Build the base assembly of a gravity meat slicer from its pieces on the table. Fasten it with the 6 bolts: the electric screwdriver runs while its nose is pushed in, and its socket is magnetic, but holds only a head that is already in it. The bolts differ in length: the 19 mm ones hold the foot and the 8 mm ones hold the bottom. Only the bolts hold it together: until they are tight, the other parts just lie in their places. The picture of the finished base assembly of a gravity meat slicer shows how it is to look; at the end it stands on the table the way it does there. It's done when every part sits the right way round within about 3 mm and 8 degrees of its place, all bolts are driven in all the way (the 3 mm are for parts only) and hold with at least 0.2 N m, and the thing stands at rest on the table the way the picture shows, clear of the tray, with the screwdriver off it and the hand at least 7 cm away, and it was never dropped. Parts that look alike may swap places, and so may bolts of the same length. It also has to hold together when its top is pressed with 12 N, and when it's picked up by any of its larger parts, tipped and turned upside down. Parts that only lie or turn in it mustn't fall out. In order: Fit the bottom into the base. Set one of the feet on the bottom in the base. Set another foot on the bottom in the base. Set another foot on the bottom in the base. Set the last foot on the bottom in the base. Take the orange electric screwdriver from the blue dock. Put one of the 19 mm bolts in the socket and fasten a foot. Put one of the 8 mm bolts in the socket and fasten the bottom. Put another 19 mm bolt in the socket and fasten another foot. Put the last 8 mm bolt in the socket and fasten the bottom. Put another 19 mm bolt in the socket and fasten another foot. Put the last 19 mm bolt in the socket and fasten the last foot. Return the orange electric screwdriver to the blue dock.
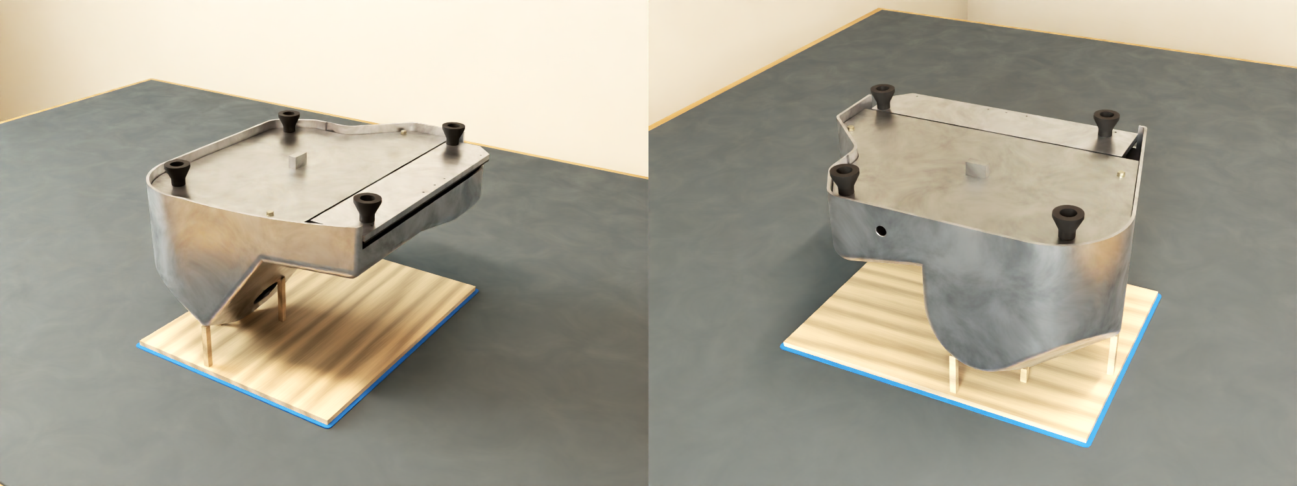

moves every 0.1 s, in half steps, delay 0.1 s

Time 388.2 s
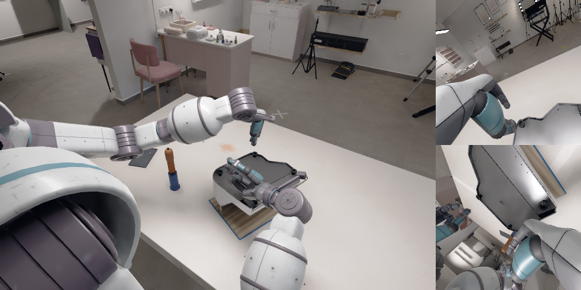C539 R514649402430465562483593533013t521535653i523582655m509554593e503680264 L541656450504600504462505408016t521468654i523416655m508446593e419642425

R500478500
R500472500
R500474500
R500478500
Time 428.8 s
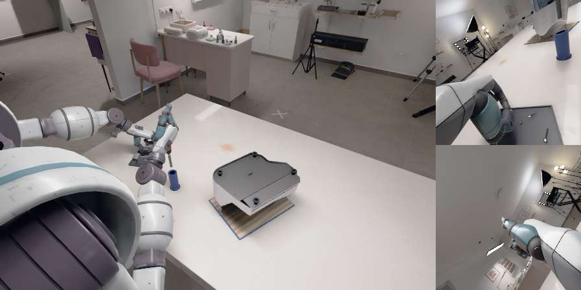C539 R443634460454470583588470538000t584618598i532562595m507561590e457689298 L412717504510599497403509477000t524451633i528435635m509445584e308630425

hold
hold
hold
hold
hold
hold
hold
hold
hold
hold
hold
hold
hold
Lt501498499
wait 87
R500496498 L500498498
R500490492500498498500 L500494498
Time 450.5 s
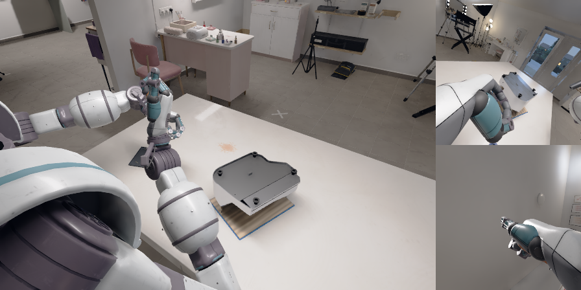C539 R446573409432436536573443538000t584618598i532561594m507560589e513675296 L457659452522555419404496472000t525450633i528435635m509445584e322631433

R497518510502494496500 L502490492500508502500
R497532520500492492500 L503484486500512504500
R496544526500490492500 L503478482500516506500
R494548526502488492500 L503470478500520508500
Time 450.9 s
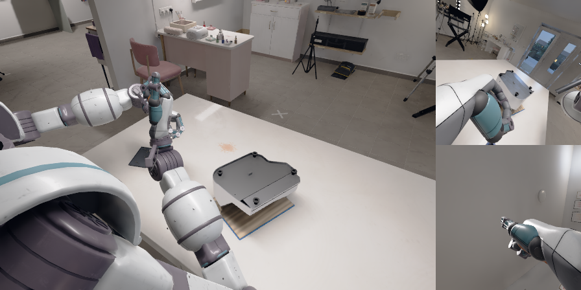C539 R445579412428438533570441541000t584618598i532561594m507560589e517673298 L457656449515555418403494478000t525450633i528435635m509445584e323631434

R493546524501488490500 L504468474500522508500
R495534518500490492500 L504468474500522508500
R497520510500494494500 L505470476500518506500
R496508504 L503474480500510504500e513486513
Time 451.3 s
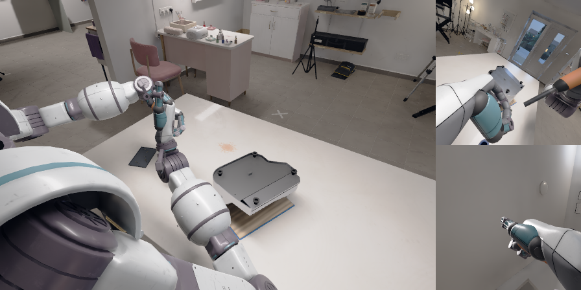C539 R444588416424441527564438546000t584618598i532561594m507560589e525667302 L457650444499556417401489493000t525450633i528435635m509445584e330629438

R498500500 L501480484500506502500
L499484490
L500490494
hold
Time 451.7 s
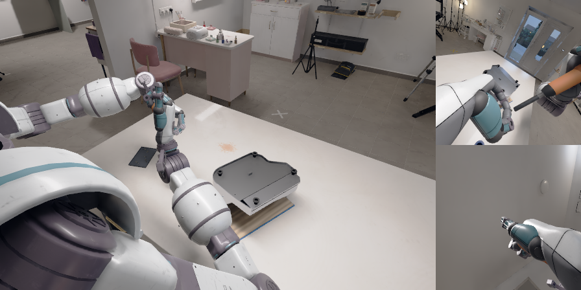C539 R444589416423442526563437546000t584618598i532561594m507560589e526666302 L457646441495556417401487497000t525450633i528435635m509445584e331626440

hold
hold
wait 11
Lt500497498
hold
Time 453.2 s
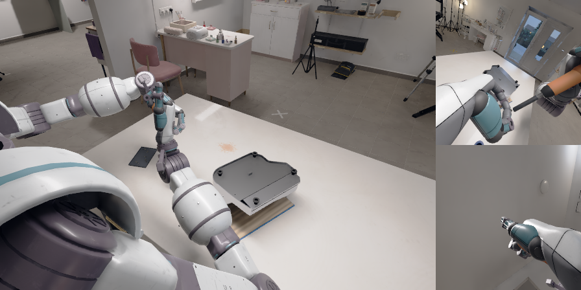C539 R444588416423442526563437546000t584618598i532561594m507560589e526666302 L457646441495556417401487497000t525450633i528435635m509445584e331626440

hold
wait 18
Li500502499
hold
hold
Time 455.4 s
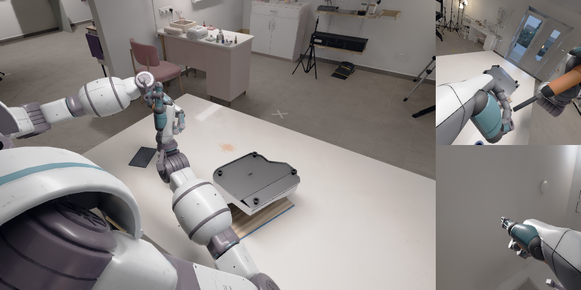C539 R444588416423442526563437546000t584618598i532561594m507560589e526666302 L457646441495556417401487497000t525450633i528435635m509445584e331626440

L500500498498502504500
L498498494497502508500
hold
L500496496
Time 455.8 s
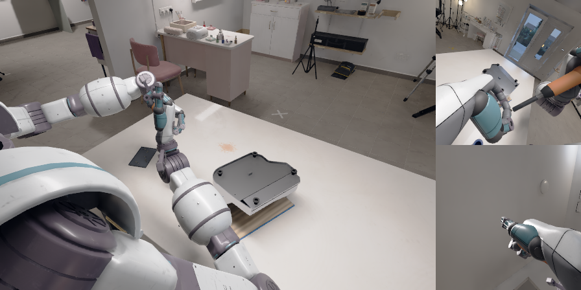C539 R444588416423442526563437546000t584618598i532561594m507560589e526666302 L457645440493555417401484498000t525450633i528435635m509445584e332626441

L500496496500502500500
hold
hold
hold
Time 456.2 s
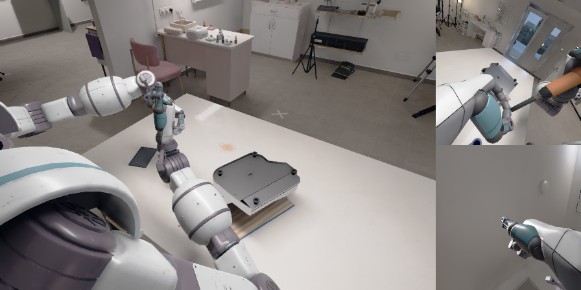C539 R444588416423442526563437546000t584618598i532561594m507560589e526666302 L456645440492554416401484499000t525450633i528435635m509445584e332626441

hold
L500498500
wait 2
L500500498
L500498498
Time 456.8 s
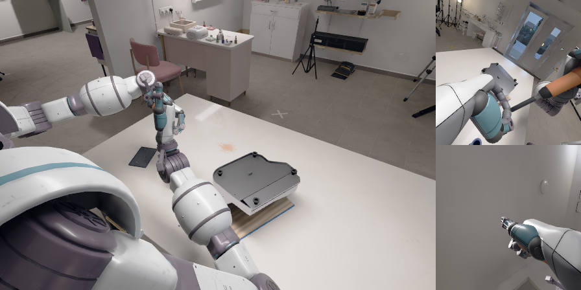C539 R444588416423442526563437546000t584618598i532561594m507560589e526666302 L457645440492554416401484499000t525450633i528435635m509445584e332626441

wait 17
Lm500500499
Lm500500498
L500502500
L500504502t500498499i500501500m500499500
L500508504m500500502
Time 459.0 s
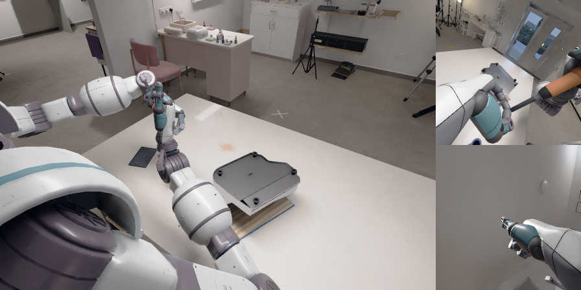C539 R444588416423442526563437546000t584618598i532561594m507560589e526666302 L457645440492554416401484499000t525450633i528435635m509445583e332626441

Ri500499496 L498510504t500499499
L498510504m500501502
L500508504m500500502
hold
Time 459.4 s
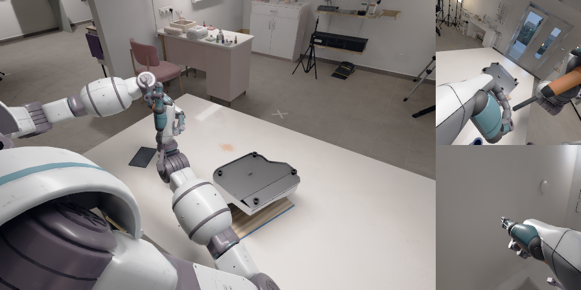C539 R444589416423442526563437546000t584618598i532561594m507560589e526666302 L456646440492554416401484499000t524451633i528435636m509446584e333626441

Lm500500502
hold
hold
hold
hold
Lm500500501
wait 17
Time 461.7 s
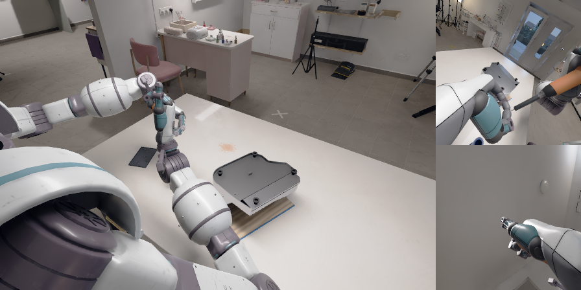C539 R444588416423442526563437546000t584618598i532561594m507560589e526666302 L457647441492554416401484499000t524451633i528435636m509446588e333627441

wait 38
Lt500499500
hold
Lt500501500i500499500
hold
Li500498500
Lt500503500i499496500m500500501
Lt500506500i499493500m500500503
